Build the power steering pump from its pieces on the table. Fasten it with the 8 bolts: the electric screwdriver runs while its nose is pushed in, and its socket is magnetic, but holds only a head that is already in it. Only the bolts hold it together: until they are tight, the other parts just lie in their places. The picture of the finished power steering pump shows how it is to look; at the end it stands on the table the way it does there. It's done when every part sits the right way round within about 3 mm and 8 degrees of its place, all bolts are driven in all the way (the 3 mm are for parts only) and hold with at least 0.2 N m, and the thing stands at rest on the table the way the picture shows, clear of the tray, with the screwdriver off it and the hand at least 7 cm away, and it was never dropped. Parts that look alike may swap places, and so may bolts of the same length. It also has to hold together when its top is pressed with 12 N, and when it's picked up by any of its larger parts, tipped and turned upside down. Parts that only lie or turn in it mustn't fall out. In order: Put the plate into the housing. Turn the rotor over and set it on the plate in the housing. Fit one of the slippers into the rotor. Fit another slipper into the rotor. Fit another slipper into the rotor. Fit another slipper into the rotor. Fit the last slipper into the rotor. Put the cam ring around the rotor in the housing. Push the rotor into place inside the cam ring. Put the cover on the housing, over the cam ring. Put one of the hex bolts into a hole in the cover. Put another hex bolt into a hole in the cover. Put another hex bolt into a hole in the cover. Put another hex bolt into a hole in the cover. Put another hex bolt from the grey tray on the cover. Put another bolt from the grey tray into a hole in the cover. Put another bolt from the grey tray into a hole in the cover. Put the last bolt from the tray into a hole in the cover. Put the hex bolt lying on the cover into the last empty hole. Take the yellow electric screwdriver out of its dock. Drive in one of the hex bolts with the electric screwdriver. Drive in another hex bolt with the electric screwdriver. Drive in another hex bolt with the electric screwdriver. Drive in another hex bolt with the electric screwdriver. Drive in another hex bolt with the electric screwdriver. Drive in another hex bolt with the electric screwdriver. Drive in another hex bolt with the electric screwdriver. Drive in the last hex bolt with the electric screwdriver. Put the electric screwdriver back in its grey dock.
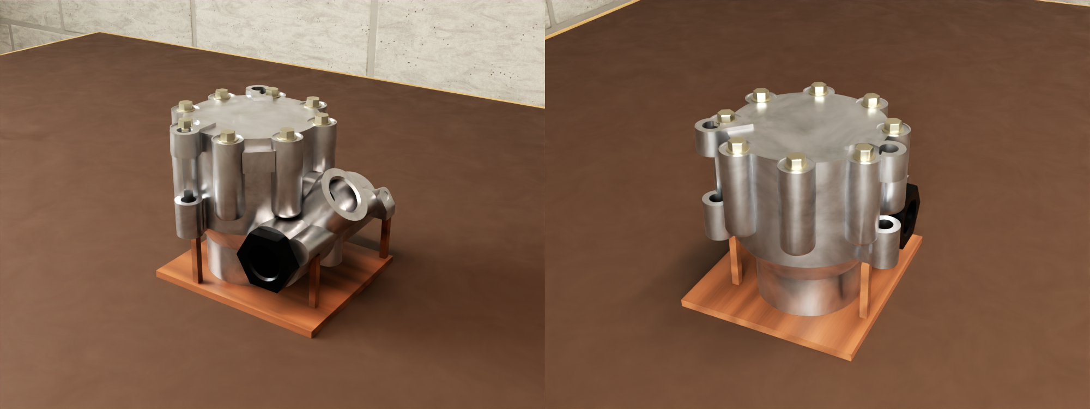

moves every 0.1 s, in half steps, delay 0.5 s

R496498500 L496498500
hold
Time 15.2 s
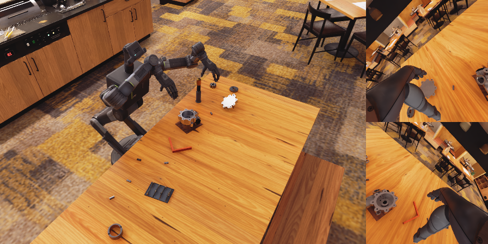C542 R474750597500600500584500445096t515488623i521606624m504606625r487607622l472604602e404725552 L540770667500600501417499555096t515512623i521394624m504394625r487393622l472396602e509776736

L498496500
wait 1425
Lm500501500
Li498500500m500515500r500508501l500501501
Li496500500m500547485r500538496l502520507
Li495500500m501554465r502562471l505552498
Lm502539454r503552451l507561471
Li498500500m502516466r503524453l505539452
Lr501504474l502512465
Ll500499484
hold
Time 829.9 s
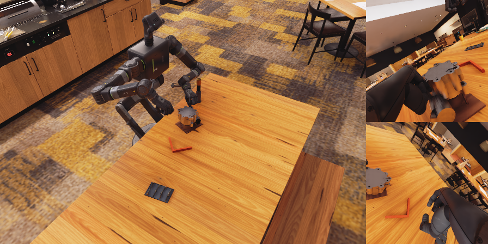C542 R469767566500600500597500477011t517529606i517565608m506544574r490540566l479539560e372742584 L507813636509583445456552573000t521456580i518455623m506456574r490460566l478461560e524804752

Li499496501
hold
hold
Li499495502
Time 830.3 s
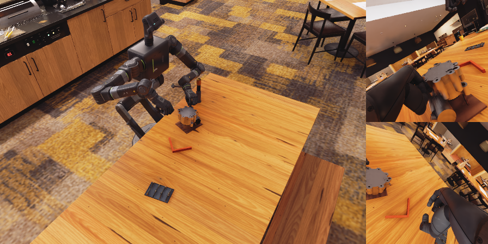C542 R469767566500600500597500477011t517529606i517565608m506544574r490540566l479539560e372742584 L508813635509583445456552573000t520456580i518455624m506456574r490460566l478461560e524804751

hold
hold
L500496504i499494502
L498490510
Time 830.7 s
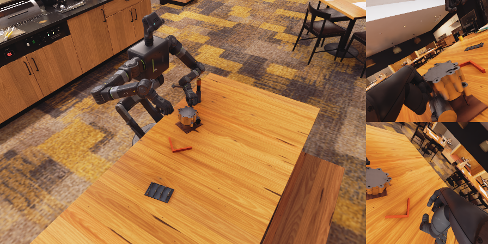C542 R469767566500600500597500477011t517529606i517565608m506544574r490540566l479539560e372742584 L508813635508583445457552573000t521456580i518456623m506456574r490460566l478461560e524804751

L495478512i499494502
L498466508i499494502
L500458504
L500456502i500500501
L500466500e513486485
hold
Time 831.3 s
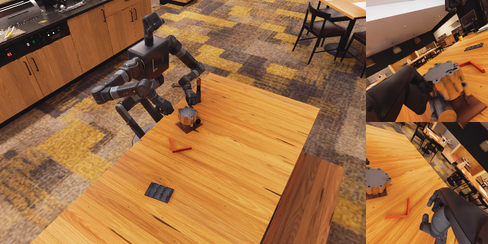C542 R469767566500600500597500477011t517529606i517565608m506544574r490540566l479539560e372742584 L508812636508583445457552573000t521456580i517453624m506456574r490460566l478461560e525803752

Li500502499
hold
hold
Li500498501
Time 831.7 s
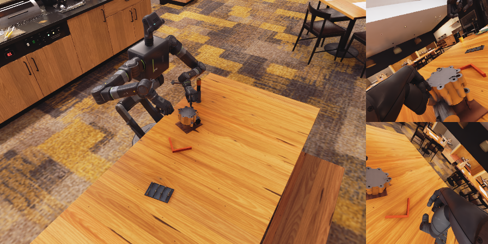C542 R469767566500600500597500477011t517529606i517565608m506544574r490540566l479539560e372742584 L507805636508583445457553573000t521456580i517449625m506456574r490460566l478461560e527801749

Li500498501
hold
hold
hold
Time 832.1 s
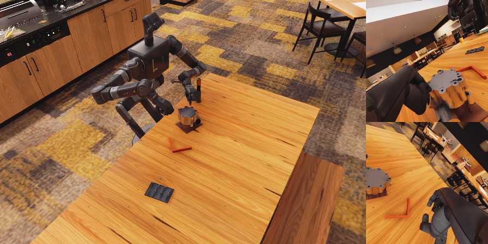C542 R469767566500600500597500477011t517529606i517565608m506544574r490540566l479539560e372742584 L507804636508583445457552573000t521456580i518454624m506456574r490460566l478461560e527801749

hold
hold
hold
hold
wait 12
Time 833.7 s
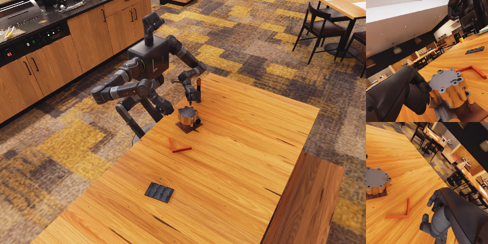C542 R469767566500600500597500477011t517529606i517565608m506544574r490540566l479539560e372742584 L507804636508583445457552573000t521456580i518453624m506456574r490460566l478461560e527801749

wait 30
L502492502
L502476504
L500462504
L492464508500500504500
L484480509500500506500
L477506513500500508500
L477526513500500508500e489512514
L487536511
L496528506
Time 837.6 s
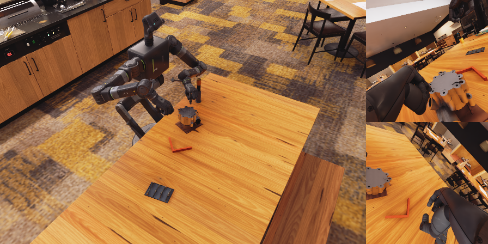C542 R469767566500600500597500477011t517529606i517565608m506544574r490540566l479539560e372742584 L507799637508583445457552573000t521456580i518453624m506456574r490460566l478461560e529799747

L500518504
hold
L502500502
hold
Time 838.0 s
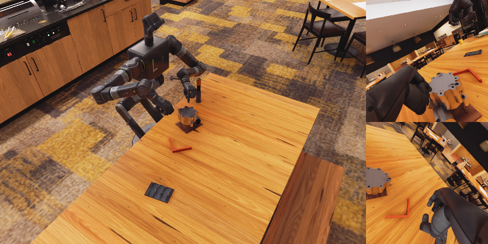C542 R469767566500600500597500477011t517529606i517565608m506544574r490540566l479539560e372742584 L503801639504584445454550573000t521456580i518453624m506456574r490460566l478461560e527801749

hold
hold
hold
hold
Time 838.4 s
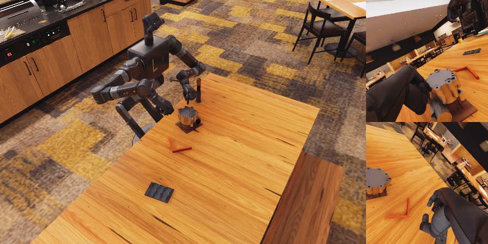C542 R469767566500600500597500477011t517529606i517565608m506544574r490540566l479539560e372742584 L503804639504584445454550573000t521456580i518453624m506456574r490460566l478461560e526802750

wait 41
L500500502
L500512502
L500528502500502502500
L498536502
L498534502
L498526502500500500500
L500520502
L500510502
hold
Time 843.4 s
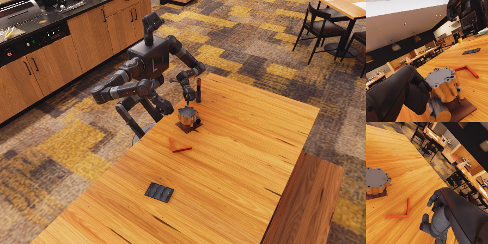C542 R469767566500600500597500477011t517529606i517565608m506544574r490540566l479539560e372742585 L502808639503584445454550574000t521456580i518453624m506456574r490460566l478461560e525803752

hold
hold
hold
hold
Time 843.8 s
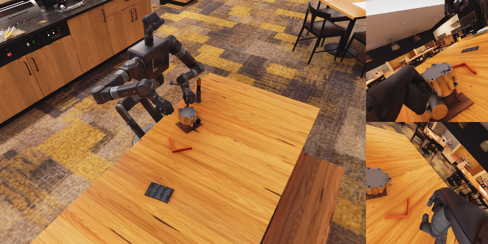C542 R469767566500600500597500477011t517529606i517565608m506544574r490540566l479539560e372742585 L502813639503584446454549574000t521456580i518453624m506456574r490460566l478461560e523805754

L500498500
L500498498
hold
L500500498
L498500498
L498500496
hold
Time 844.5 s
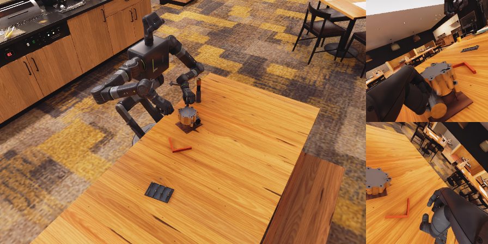C542 R469767566500600500597500477011t517529606i517565608m506544574r490540566l479539560e372742585 L502813639503584445454549574000t521456580i518453624m506456574r490460566l478461560e523805754

L500498498
L498498498i499499500
L498500496i499498501
L496500496
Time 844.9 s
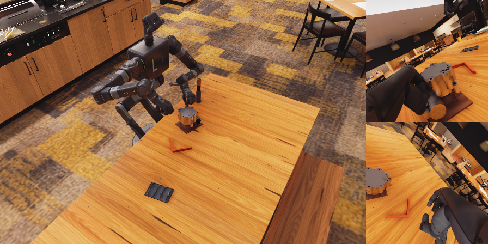C542 R469767566500600500597500477011t517529606i517565608m506544574r490540566l479539560e372742585 L502813638503584445454549574000t521456580i518453624m506456574r490460566l478461560e522805753

L496500496
L496500494
L494500494
L494500492i499496501
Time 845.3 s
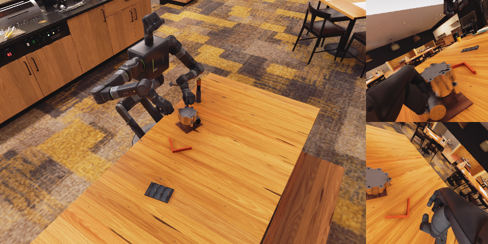C542 R469767566500600500597500477011t517529606i517565608m506544574r490540566l479539560e372742584 L502813638503584446454550574000t521456580i518454624m506456574r490460566l478461560e522805752

L492500492i500498501
hold
L498500502500500500500i500498501
Li499495502
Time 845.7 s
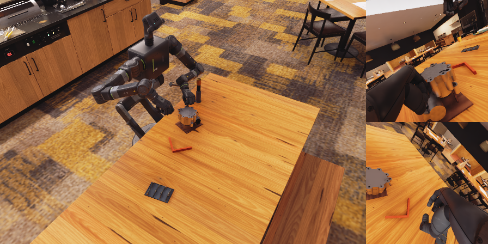C542 R469767566500600500597500477011t517529606i517565608m506544574r490540566l479539560e372742585 L502813637503584446454550574000t521456580i518455624m506456574r490460566l478461560e522806751

Li499495502
L498498500i499495502
hold
Li499495502
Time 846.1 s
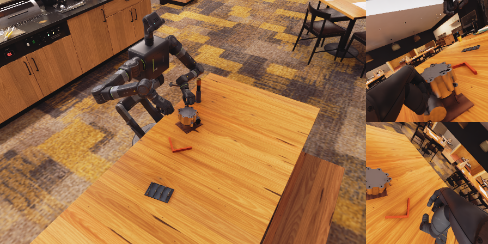C542 R469767566500600500597500477011t517529606i517565608m506544574r490540566l479539560e372742585 L502813637504584446454550574000t521456580i518455624m506456574r490460566l478461560e522806751

hold
L496496502500502502500
L496492506
L498482508498502502500i499496501
L498468506498502502500i499496501
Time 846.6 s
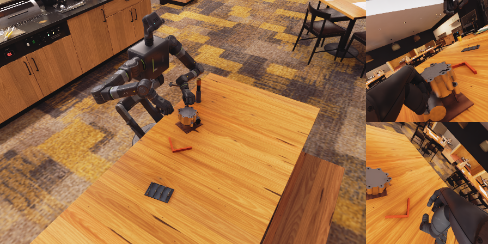C542 R469767566500600500597500477011t517529606i517565608m506544574r490540566l479539560e372742585 L502813637504584446454549574000t521456580i517453624m506456574r490460566l478461560e522806751

L498456504i499496501
L500452502i499498501
L500458500i500499500
L500476500i501504499
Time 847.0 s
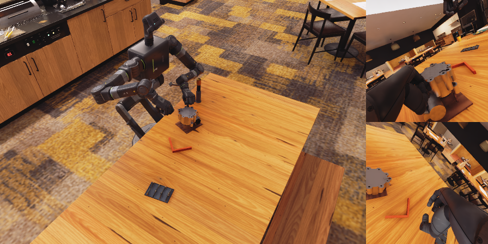C542 R469767566500600500597500477011t517529606i517565608m506544574r490540566l479539560e372742585 L501812638503584446454549574000t521456580i517449625m506456574r490460566l478461560e522805752

Li501504499
Li500502499
hold
hold
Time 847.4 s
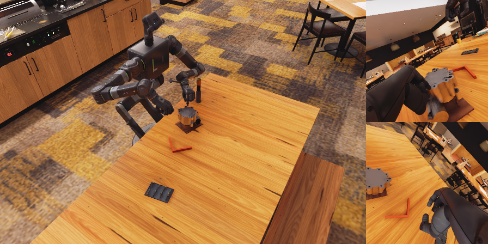C542 R469767566500600500597500477011t517529606i517565608m506544574r490540566l479539560e372742585 L501804638502584445454549574000t521456580i516447626m506456574r490460566l478461560e525803749

L500498502
hold
hold
hold
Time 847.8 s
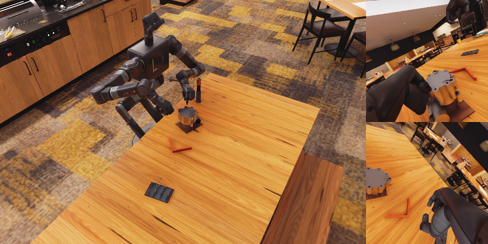C542 R469767566500600500597500477011t517529606i517565608m506544574r490540566l479539560e372742584 L501803638502584445454549574000t521456580i517452624m506456574r490460566l478461560e525803749

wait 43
B500497500
B499492500
L500498500 B499486500
B498479501
B497473501
B497467500
B497462500
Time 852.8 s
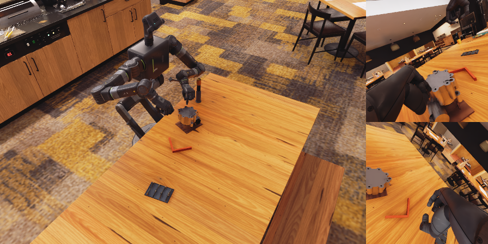C542 R469767566500600499597500477011t517529606i517565608m506544574r490540566l479539560e372742583 L501803638502584445454549574000t521456580i517452624m506456574r490460566l478461560e524803748

B496457500
B495452501
B495447500
B495443500
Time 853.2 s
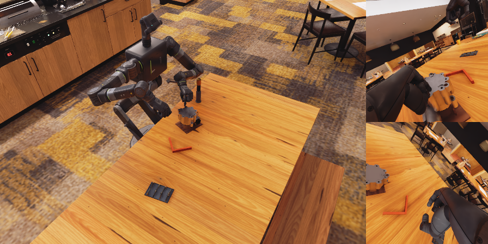C542 R463767558500600500597500477011t517529606i517565608m506544574r490540566l479539560e365742575 L495803630502584445454549574000t521456580i517452624m506456574r490460566l478461560e517803739

B494441500
B494438501
B494437501
B494435501
